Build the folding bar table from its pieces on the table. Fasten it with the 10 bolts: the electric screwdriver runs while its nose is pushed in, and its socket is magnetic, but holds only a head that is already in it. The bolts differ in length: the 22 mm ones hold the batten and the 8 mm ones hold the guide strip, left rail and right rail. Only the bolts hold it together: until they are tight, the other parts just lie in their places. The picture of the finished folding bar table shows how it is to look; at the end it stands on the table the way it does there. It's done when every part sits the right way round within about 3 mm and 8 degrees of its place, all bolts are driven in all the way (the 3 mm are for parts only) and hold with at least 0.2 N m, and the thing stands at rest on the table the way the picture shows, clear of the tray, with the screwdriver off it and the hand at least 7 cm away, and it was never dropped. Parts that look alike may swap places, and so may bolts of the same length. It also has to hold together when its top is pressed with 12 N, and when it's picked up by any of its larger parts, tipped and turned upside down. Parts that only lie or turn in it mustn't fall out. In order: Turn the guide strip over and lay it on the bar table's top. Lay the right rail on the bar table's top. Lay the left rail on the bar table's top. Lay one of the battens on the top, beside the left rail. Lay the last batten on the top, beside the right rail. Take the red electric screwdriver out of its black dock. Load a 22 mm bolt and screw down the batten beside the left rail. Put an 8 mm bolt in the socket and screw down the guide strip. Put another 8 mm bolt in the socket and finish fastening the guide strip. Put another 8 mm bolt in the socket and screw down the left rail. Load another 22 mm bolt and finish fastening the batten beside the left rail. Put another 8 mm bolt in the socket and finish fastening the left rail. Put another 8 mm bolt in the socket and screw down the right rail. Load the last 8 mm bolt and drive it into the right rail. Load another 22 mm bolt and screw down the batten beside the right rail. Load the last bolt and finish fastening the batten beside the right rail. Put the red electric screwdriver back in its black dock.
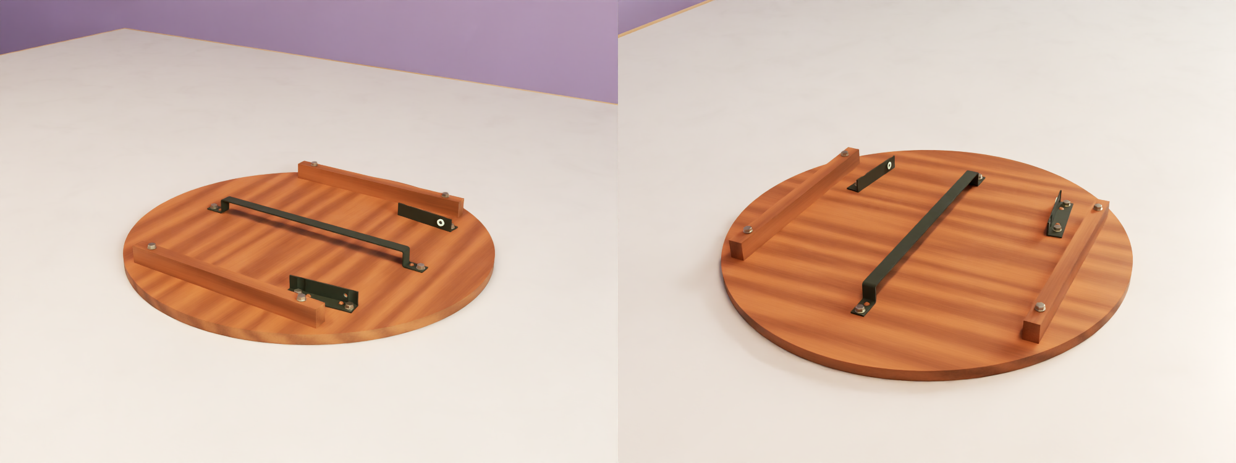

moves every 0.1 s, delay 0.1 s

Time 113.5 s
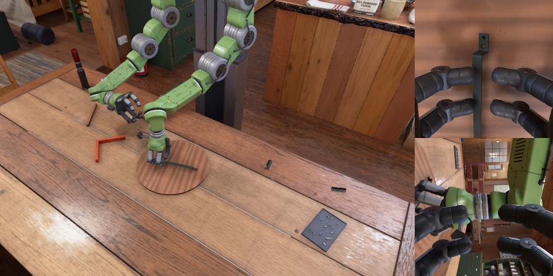C543 R427694495581498442499400502026t518479631i518521631m482521631r482480631e427657576 L449734465496600498529503596013t518514630i518485630m482484631r482515630e506651517

Li500498502
Lm500501499
Li500499502
Lm500502499
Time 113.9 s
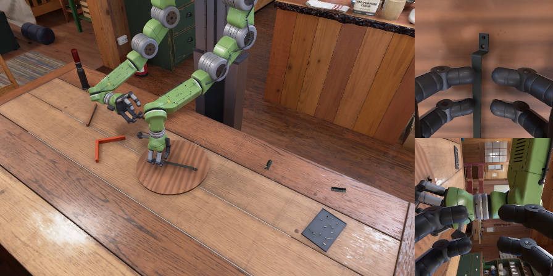C543 R427694495581498442499400502026t518479631i518521631m482521631r482480631e427657576 L449734465496600498529503596014t518514630i518484630m482484631r482515630e506651517

hold
Li500500502m500502499
Lt500496501i500504501m500501500r500496501
Lt500496500i500505500
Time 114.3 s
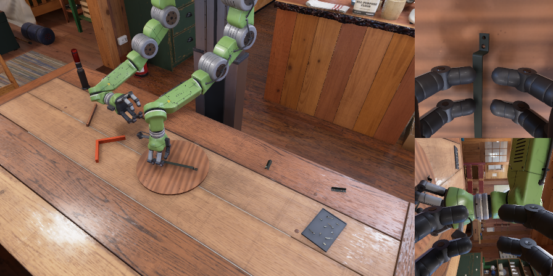C543 R427694495581498442499400502026t518479631i518521631m482521631r482480631e427657576 L449734465496600498529503596013t518514630i518485631m482484631r482515630e506651517

Lt500496500i500505500r500495500
Lt500499499i500503499m500505498r500497498
Lt500499499i500503499m500507498r500497498
Lt500499499m500506498r500497498
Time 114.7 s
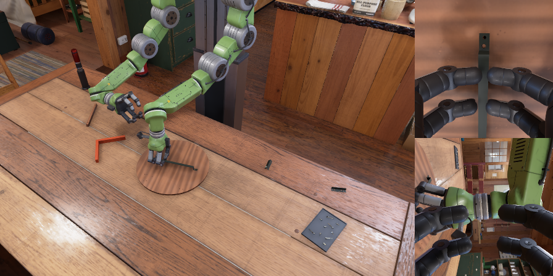C543 R427694495581498442499400502026t518479631i518521631m482521631r482480631e427657576 L449734465496600498529503596003t518510630i518491629m482489630r482510630e506651517

hold
Lt500498499i500502500m500503499
Lr500498499
Lm500503499
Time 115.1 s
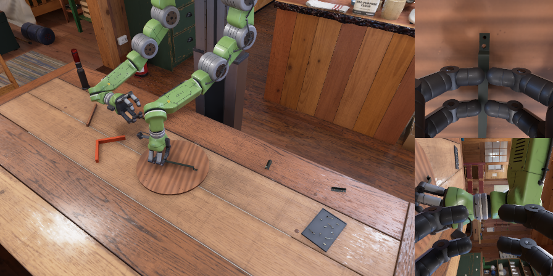C543 R427694495581498442499400502026t518479631i518521631m482521631r482480631e427657576 L449734465496600498529503596000t518509630i518493629m482490629r482509629e506651517

Lr500497499
Lt500498499m500504499
hold
Lm500503499
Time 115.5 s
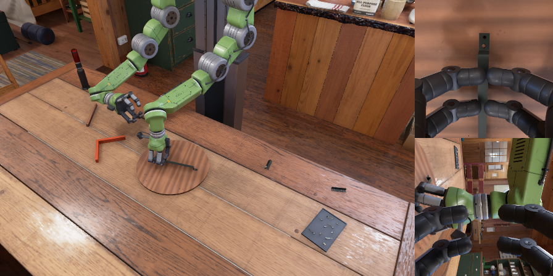C543 R427694495581498442499400502026t518479631i518521631m482521631r482480631e427657576 L449734465496600498529503596000t518509630i518494629m482490630r482508630e506651517

Lt500499500i500499501r500498499
Lm500502499r500499499
Li500498501m500501499
Lm500501500r500501500
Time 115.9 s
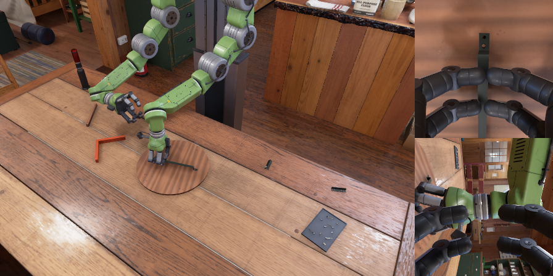C543 R427694495581498442499400502026t518479631i518521631m482521631r482480631e427657576 L449734465496600498529503596000t518509630i518493629m482490630r482508630e506651517

Lt500501500
hold
Lm500500501
Lt500499500i500499501m500501500r500499500
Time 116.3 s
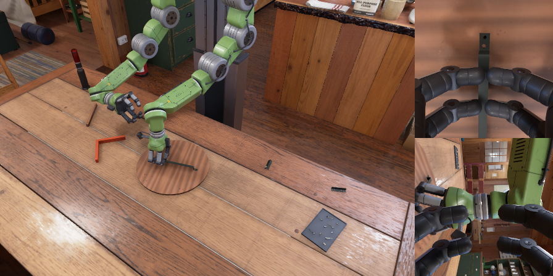C543 R427694495581498442499400502026t518479631i518521631m482521631r482480631e427657576 L449734465496600498529503596001t518509631i518492629m482491630r482509630e506651517

Lt500500501i500497502m500500501r500501501
hold
Li500497502
hold
Li500497502
hold
hold
Li500497503
hold
hold
Li500497503
hold
hold
hold
hold
Li500496503
hold
hold
hold
hold
hold
hold
hold
hold
Lm500500499
hold
hold
Li500495504
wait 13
Lm500501499
hold
hold
Li500495505
hold
hold
hold
Li500494504
hold
hold
Lm500502499
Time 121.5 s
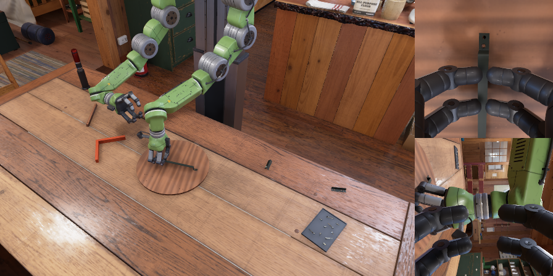C543 R428694495581498442499400502026t518479631i518521631m482521631r482480631e427657575 L449734465496600498529503596003t518510631i518491631m482490631r482510631e506651517

hold
hold
hold
Li500494505
hold
hold
hold
hold
Lm500502498
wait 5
Li500493504
hold
hold
Lm500502498
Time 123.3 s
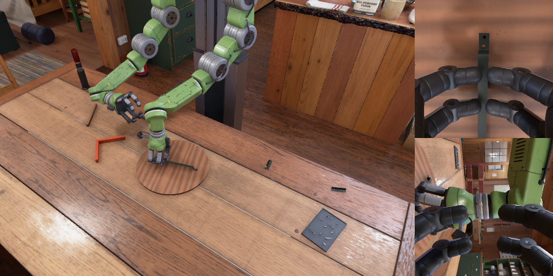C543 R427694495581498442499400502026t518479631i518521631m482521631r482480631e427657575 L449734465496600498529503596003t518510631i518490630m482490631r482510631e506651517

hold
hold
hold
hold
Li500494505
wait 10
Lm500503497
hold
hold
hold
L501499500500500500500
hold
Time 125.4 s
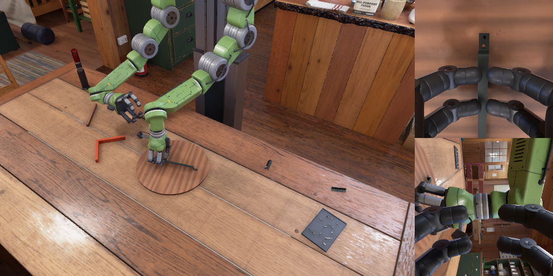C543 R428694495581498442499400502026t518479631i518521631m482521631r482480631e427657575 L449734465496600498529503596003t518510631i518490630m482490631r482510631e506651517

hold
hold
hold
hold
hold
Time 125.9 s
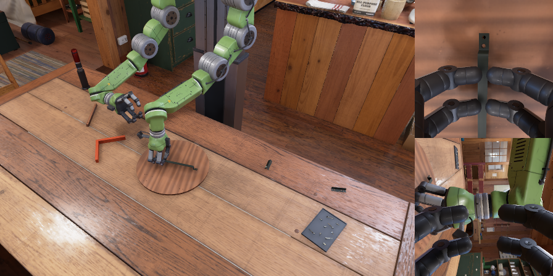C543 R427694495581498442499400502026t518479631i518521631m482521631r482480631e427657576 L449734465495600498529503596003t518510631i518490631m482490631r482510631e507651517

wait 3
L501501501t500504500i500489504m500499498r500504500
Lt500510500i500482504m500492498r500510500
L501502501499499499500t500511500i500479503m500489498r500511500
Li500480503m500490497
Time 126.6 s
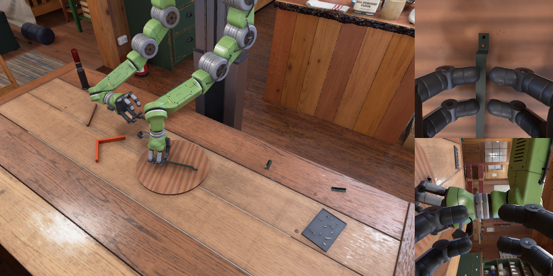C543 R427694495581498442499400502026t518479631i518521631m482521631r482480631e427657576 L449734465495600498529503596012t518514631i518486631m482486631r482513631e507651517

L500501500500500499500i500495499m500493498
Li500506498m500495500r500501500
L500499501i500509497m500498501
Lm500502502
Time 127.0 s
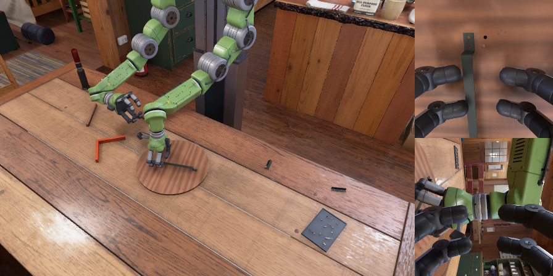C543 R427694495581498442499400502026t518479631i518521631m482521631r482480631e427657576 L449735465497600498529503596032t518522631i518474632m482476628r482521631e506651516

Lm500503502
hold
Li500501500
hold
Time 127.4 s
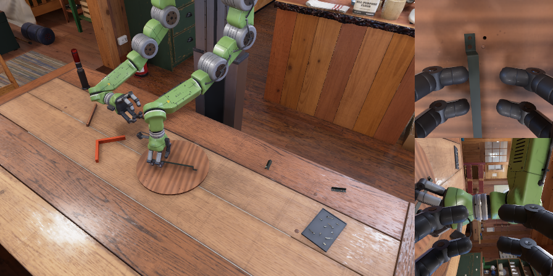C543 R427694495581498442499400502026t518479631i518521631m482521631r482480631e427657576 L449735465497600498529503596027t518522631i518478631m482479630r482521631e506651517

hold
hold
hold
L501498501
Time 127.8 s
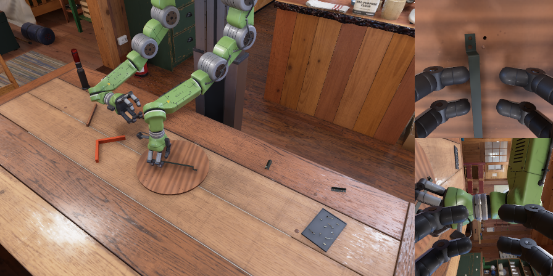C543 R427694495581498442499400502026t518479631i518521631m482521631r482480631e427657576 L449735465497600498529503596027t518521631i518479631m482479630r482521631e506651517

L501496501
L501491501
L501487500
L501480500
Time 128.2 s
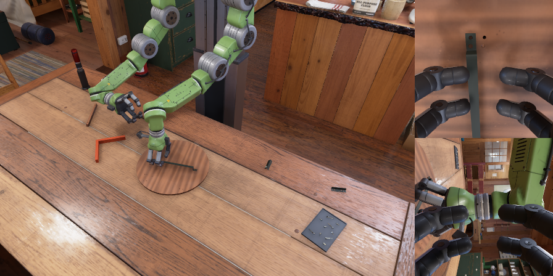C543 R427694495581498442499400502026t518479631i518521631m482521631r482480631e427657576 L449732465497600498529503596027t518522631i518479631m482479630r482521631e507651517

L501474500
L501471501
L501471501
L501477501
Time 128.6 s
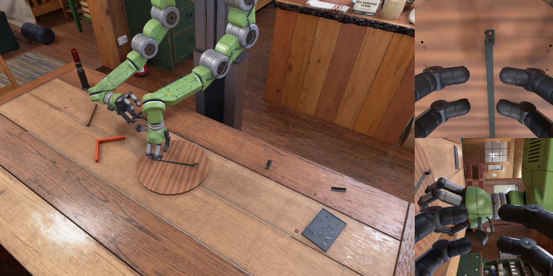C543 R427694495581498442499400502026t518479631i518521631m482521631r482480631e427657576 L450722465497600497529504596027t518522631i518479631m482479630r482521631e508648518

L501484500
L501492500
L500496500
hold
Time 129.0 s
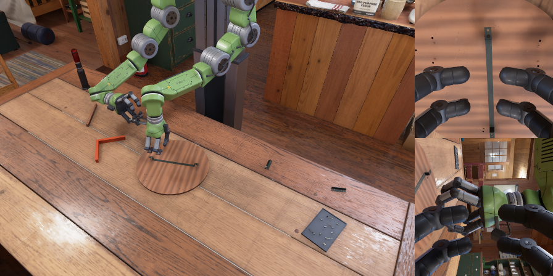C543 R427694495581498442499400502026t518479631i518521631m482521631r482480631e427657575 L450716465497600497529503596027t518522631i518479631m482479630r482521631e508646518

hold
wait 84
Li500501500r500499500
L503503500500499500500t500495500i500505500m500505500r500495500
L506509500501498500500
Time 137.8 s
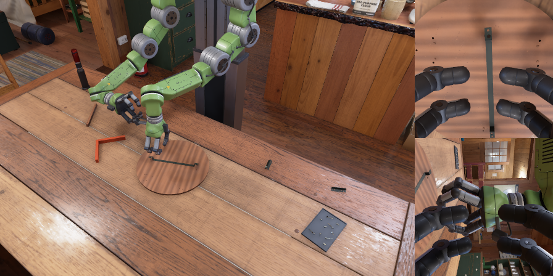C543 R427694495581498442499400502026t518479631i518521631m482521631r482480631e427657576 L449716465497600498529503596026t518522631i518479631m482479630r482521631e508646518

L510517501501497499500t500498500i500501500m500502500r500499500
L514526501502495499500t500497497i500506497m500505497r500494497
L514526501502495499500t500493495i500513493m500512493r500487493
L512521500502496499500t500488493i500519489m500518490r500481489
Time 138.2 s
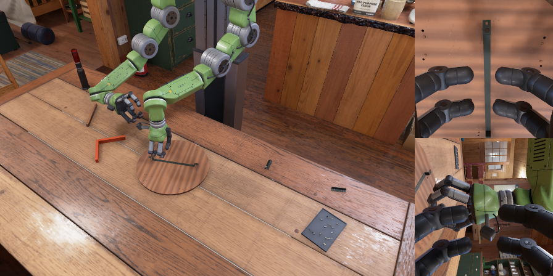C543 R427694495581498442499400502026t518479631i518521631m482521631r482480631e427657576 L453723465498600499525501597018t518517630i518483630m482483630r482517630e509648518

L507511500i500515492r500485492
L503504501500499500500t500506504i500490506m500491506r500510506
L501500501t500507505
hold
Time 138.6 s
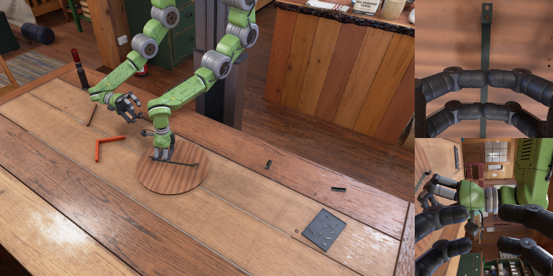C543 R427694495581499442499400502026t518479631i518521631m482521631r482480631e427657576 L456729465499600501521499598000t518510626i518495625m482493626r482506626e509649518

hold
hold
hold
hold
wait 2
